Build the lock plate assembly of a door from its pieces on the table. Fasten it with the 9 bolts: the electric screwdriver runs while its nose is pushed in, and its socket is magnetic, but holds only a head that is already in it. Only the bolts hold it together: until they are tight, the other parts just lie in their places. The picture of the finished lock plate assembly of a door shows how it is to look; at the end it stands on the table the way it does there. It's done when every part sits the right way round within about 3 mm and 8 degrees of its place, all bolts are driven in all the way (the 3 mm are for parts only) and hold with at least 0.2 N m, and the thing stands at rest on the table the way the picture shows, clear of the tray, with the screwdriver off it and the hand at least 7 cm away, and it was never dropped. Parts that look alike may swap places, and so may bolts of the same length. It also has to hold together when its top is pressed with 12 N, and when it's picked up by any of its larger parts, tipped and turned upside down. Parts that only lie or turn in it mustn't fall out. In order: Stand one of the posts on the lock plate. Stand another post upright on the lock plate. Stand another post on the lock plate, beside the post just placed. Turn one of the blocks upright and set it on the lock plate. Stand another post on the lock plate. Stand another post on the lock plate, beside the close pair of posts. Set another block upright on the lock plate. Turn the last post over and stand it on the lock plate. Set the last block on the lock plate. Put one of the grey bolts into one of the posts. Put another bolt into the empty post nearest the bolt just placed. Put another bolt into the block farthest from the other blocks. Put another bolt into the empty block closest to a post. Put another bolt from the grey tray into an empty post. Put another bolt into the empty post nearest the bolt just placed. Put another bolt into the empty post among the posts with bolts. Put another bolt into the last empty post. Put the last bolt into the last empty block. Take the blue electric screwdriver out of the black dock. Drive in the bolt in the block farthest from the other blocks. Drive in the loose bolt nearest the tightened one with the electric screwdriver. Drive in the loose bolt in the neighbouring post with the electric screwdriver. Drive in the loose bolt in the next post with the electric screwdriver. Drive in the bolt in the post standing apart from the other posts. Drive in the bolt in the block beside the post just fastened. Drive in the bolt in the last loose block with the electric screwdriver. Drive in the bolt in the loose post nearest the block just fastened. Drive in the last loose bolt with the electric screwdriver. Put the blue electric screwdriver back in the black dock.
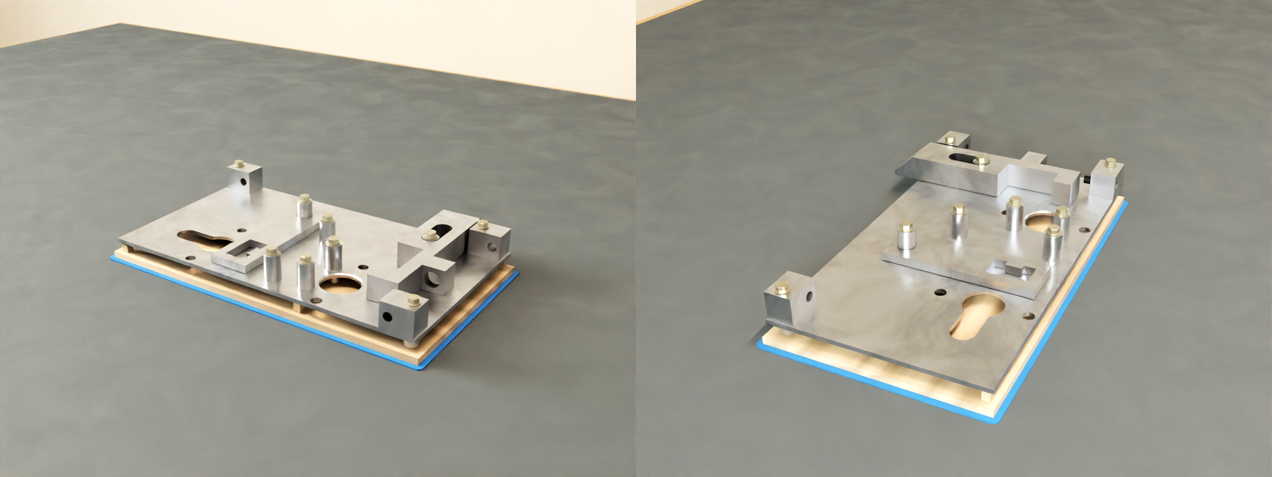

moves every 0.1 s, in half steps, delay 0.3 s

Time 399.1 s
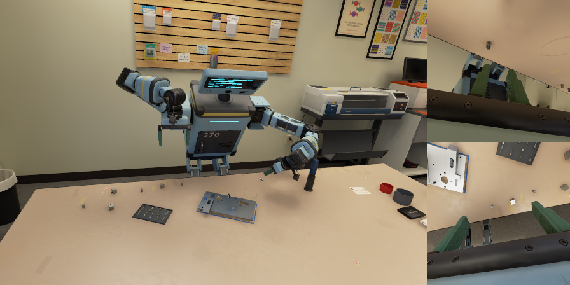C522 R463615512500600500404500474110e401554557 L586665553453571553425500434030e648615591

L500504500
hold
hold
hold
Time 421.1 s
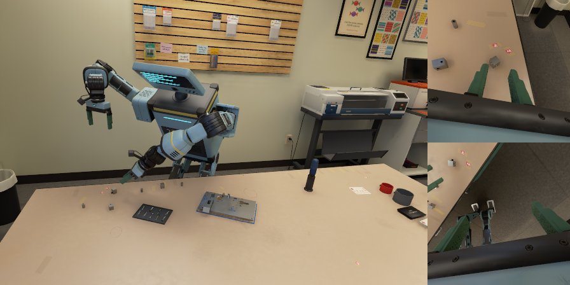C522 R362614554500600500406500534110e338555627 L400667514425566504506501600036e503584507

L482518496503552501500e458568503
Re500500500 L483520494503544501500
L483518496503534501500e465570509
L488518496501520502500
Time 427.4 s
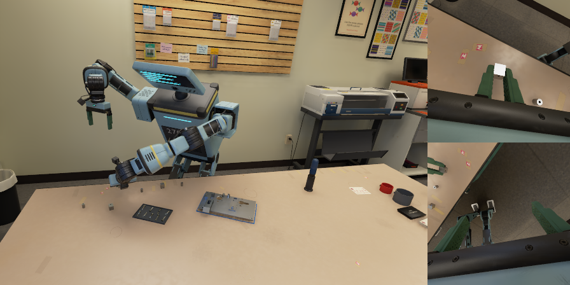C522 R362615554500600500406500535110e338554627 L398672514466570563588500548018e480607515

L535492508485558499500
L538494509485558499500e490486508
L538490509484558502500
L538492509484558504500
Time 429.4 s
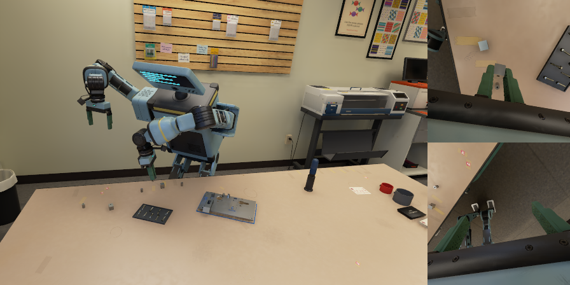C522 R362615554500600500406500534110e338554627 L437665522521598498492500400018e495580511

L539498507508556514500e566500488
L536500506509556512500
L534500504511556511500
L534502506512556510500
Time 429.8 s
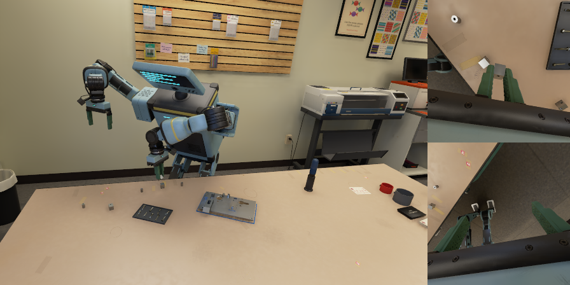C522 R362615554500600500406500534110e338554627 L445665523509600495452500412018e509579507

L536502504514556508500
L538500505514556508500e557516498
L540498504515556505500
L538498505515556505500
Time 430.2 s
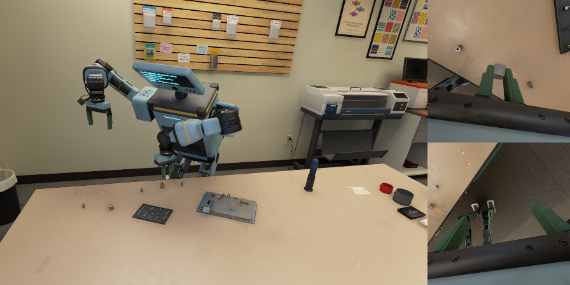C522 R362615554500600500406500534110e338554627 L453665524499600501420499440018e523582505

L538500505516558503500
L536498506515558501500
L538500505516556498500
L537502503516556498500e513510501
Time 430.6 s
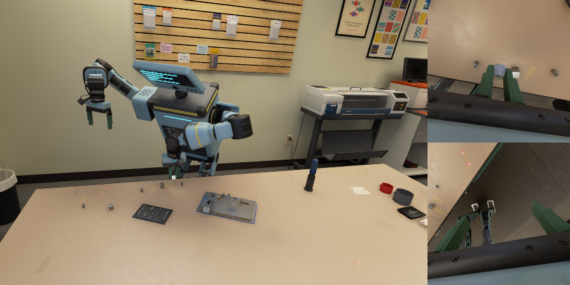C522 R362615554500600500406500535110e338553627 L461665525497599512402500478018e535586505

L537502501516558496500
L537502503513558495500
L536502504512558493500
L537502503514558491500
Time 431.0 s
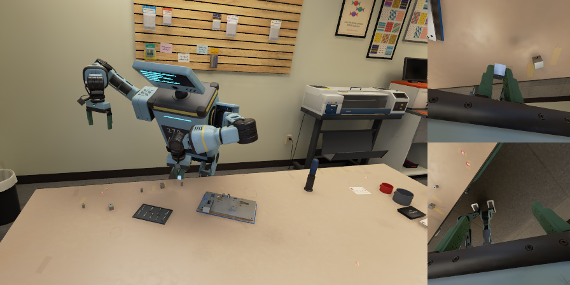C522 R362615554500600500406500535110e338554627 L470665526505597524402500520018e540589505

L537502501514556491500e484502497
L539502500511556489500
L538502499510556488500
L539504500510558486500
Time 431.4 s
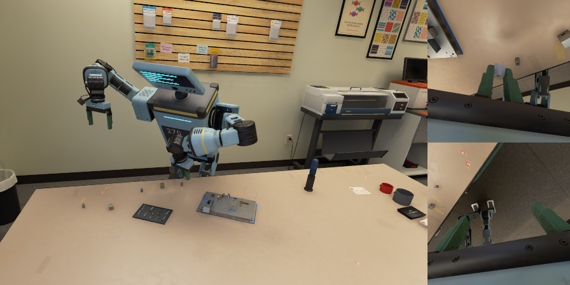C522 R362614554500600500406500534110e338554627 L478665527521594528420500560018e540592505

L539504500507558485500e474490499
Re500504500 L540504500505556485500e474478499
L542506497503556486500
L545510496503556484500
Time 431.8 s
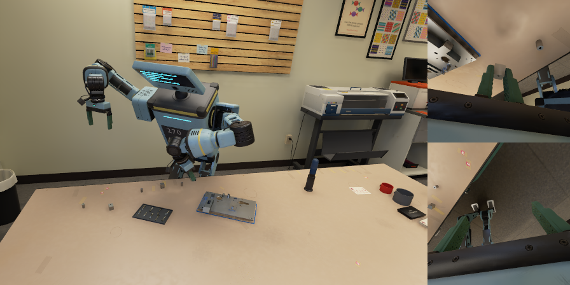C522 R362615554500600500406500535110e338554627 L486666527540589522452500588018e536592504

L545504489501556485500
L546512487500548487500e496496501
L544516481498538490500
L534514477499524492500
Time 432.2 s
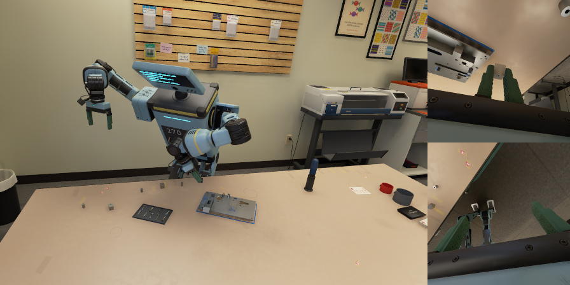C522 R362615554500600500406500535110e338554627 L495667526556583504492500600018e532590504

L521512475499510496500
L511512483
hold
hold
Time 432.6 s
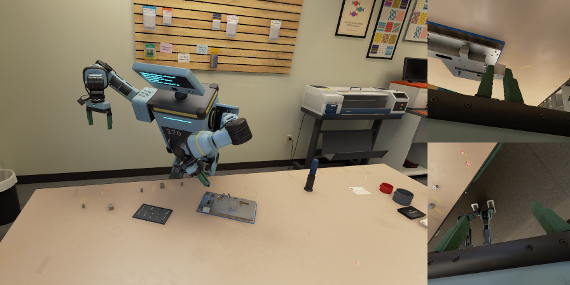C522 R362614554500600500406500534110e338555627 L504670522561578487521500598018e533590504

hold
L500498500500502500500
hold
L500500500500500500500
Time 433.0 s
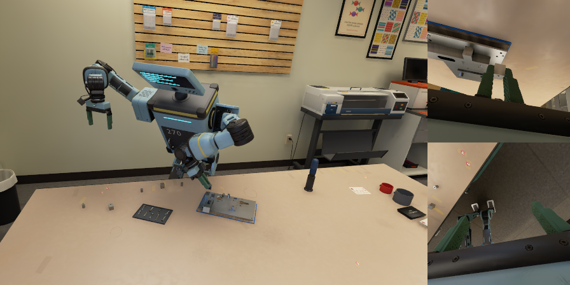C522 R362615554500600500406500535110e338555627 L505671520561578486522500597018e534591504

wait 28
L499498498
L497488499
L493476498500496500500
L482466498500486500500
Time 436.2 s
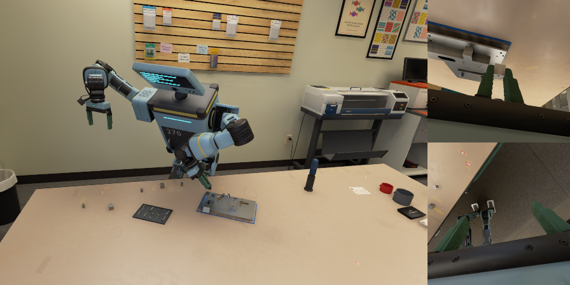C522 R362615554500600500406500534110e338555627 L505671520561578485523500597018e534591504

L469462497500472500500
L455470494500458500500
L448484492500448500500e469498497
L445498491499444498500
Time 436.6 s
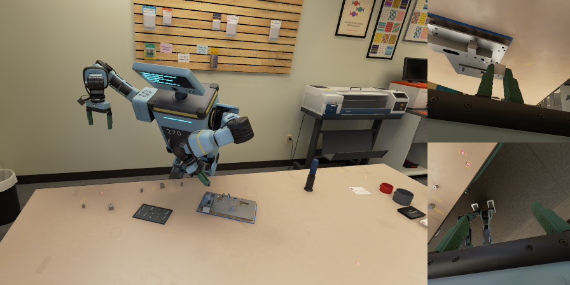C522 R362615554500600500406500534110e338555627 L503666520562578490516500599018e534588504

L442508488498442501500
L443516491498442501500
L441516492498442501500e473520497
Re503506501 L441522492500442500500
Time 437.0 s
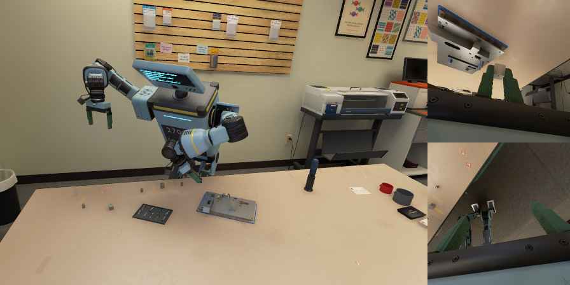C522 R362615554500600500406500535110e338553627 L492663518562577514477501597018e528588504

L441526490500442500500e478528498
Re501506502 L443534490500442500500
L441536486498446501500
L452548492499460498500e476536498
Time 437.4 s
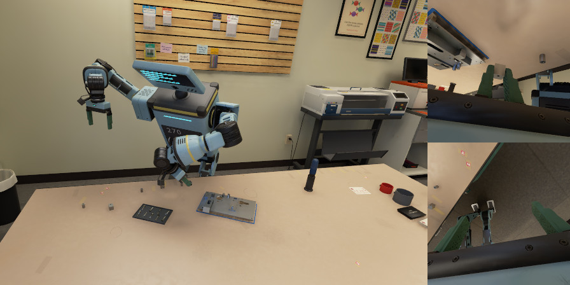C522 R362615554500600500406500534110e338553627 L479668516550577539437501578018e522594503

L461544493498474501500
L480540497498488501500
L493526498
L500516500500500500500
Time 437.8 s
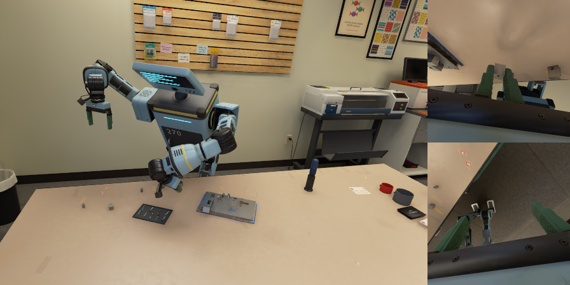C522 R362615554500600500406500535110e338555627 L467676514534577553415502552018e517601503

hold
hold
hold
hold
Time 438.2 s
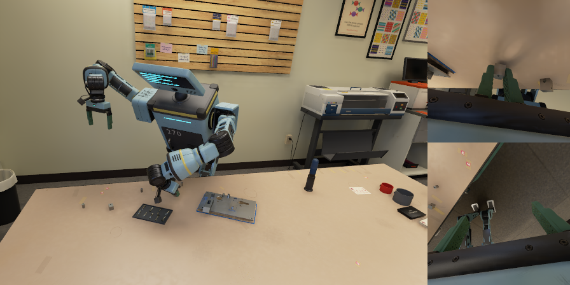C522 R362614554500600500406500534110e338555627 L466681513532578554413502549018e515605503

L501500502
L501502502
hold
L501502502
L500502500
L500504500
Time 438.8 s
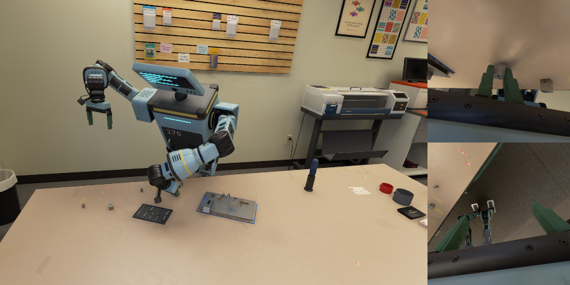C522 R362615554500600500406500534110e338555627 L466681514532578554413502549018e515606503

hold
L502504499
L500500500
hold
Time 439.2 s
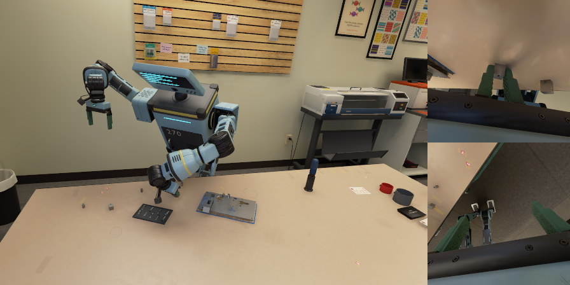C522 R362615554500600500406500534110e338555627 L466682514532578554413502549018e515606503

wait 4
L502500499500500500514
L502500499500500500513
hold
hold
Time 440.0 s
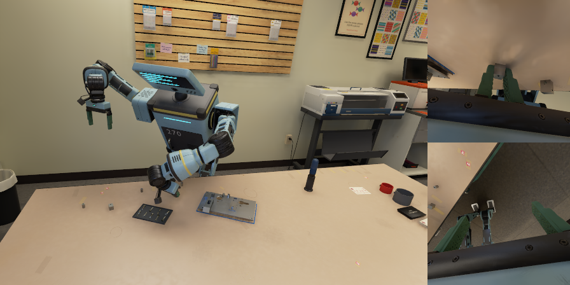C522 R362615554500600500406500534110e338555627 L466682514532578554413502549019e515606503

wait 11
L500496500
L501490502500498500500
L499484503498490501512
L499486503497478503500
L500488500495464504500
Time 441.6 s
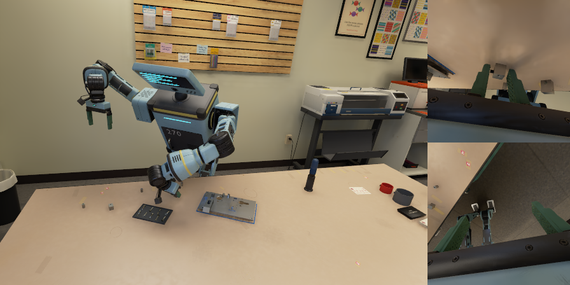C522 R362615554500600500406500534110e338555627 L466682514532578554413502549031e515606503

L502490499493454503500
L502490499490448502500
L501494502488444502500e563478504
L501496502490444502500
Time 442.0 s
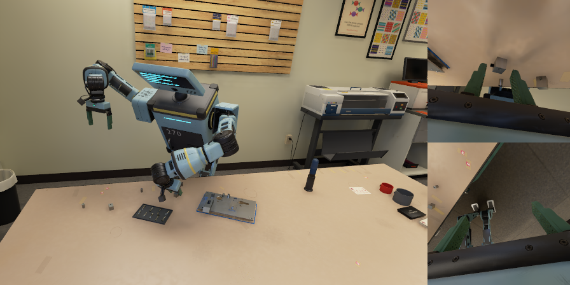C522 R362615554500600500406500534110e338555627 L466679514522580556406501535043e522604502

L500494500490444502500
L499494498489444500500
L502496499490444497500e550476513
L503498501490442497500
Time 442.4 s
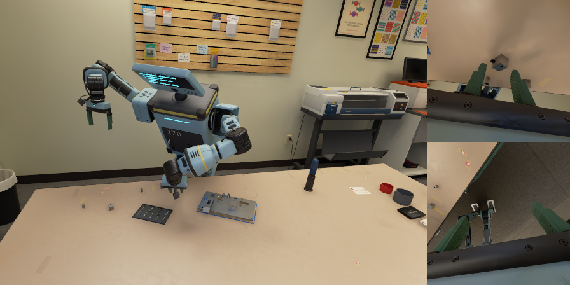C522 R362615554500600500406500535110e338556627 L466677514498584554400501495043e535600503

L500500500490442495500
L500500500492444495500
L500496500492446495500
L501498502493450494500e521488509
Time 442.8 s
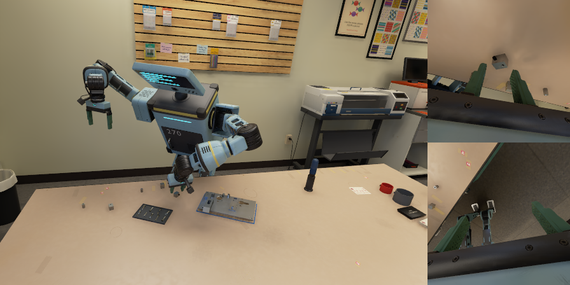C522 R362614554500600500406500534110e338555627 L466676514478588542411500454043e546595506

L501500502495458493500e519504506
L500502500496468495500
L499504498497480497500
L500506500499488498500
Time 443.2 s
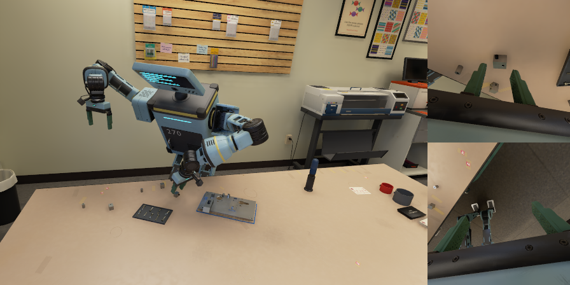C522 R362615554500600500406500535110e338555627 L466676514468591525436499423043e552591508

hold
hold
hold
hold
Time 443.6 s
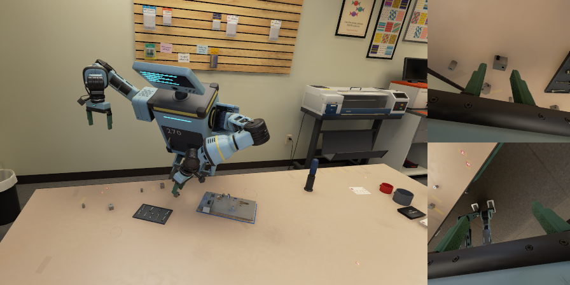C522 R362615554500600500406500534110e338554627 L466677514467593518451499413043e553591509

hold
hold
L500502500
hold
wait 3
